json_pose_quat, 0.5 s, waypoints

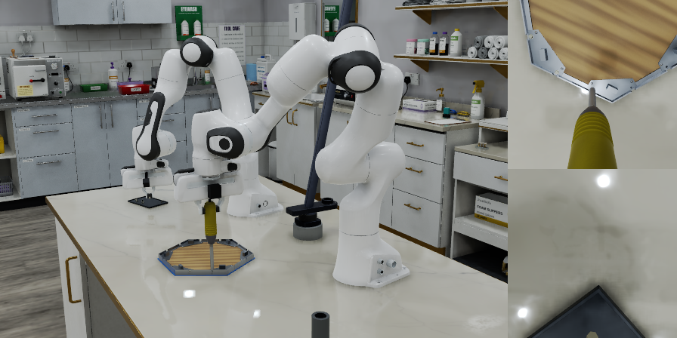R 361 -613 50, -2 10 -100, 93 -36 -5, 2. L 419 138 200, 0 -2 -100, -100 4 0, 34. Camera 1062 1658 707, -45 -86 -23, -89 46 -2
{"right": {"position": [0.361, -0.613, 0.050], "rotation": [0.046, -0.824, -0.565, -0.019], "gripper": 0.002}, "left": {"position": [0.419, 0.138, 0.200], "rotation": [0.007, 0.692, -0.722, 0.007], "gripper": 0.034}}

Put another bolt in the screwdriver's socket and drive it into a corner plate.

{"right": {"position": [0.380, -0.506, 0.067], "rotation": [0.191, -0.760, -0.614, -0.096], "gripper": 0.000}, "left": {"position": [0.419, 0.139, 0.196], "rotation": [0.007, 0.692, -0.722, 0.008], "gripper": 0.027}}
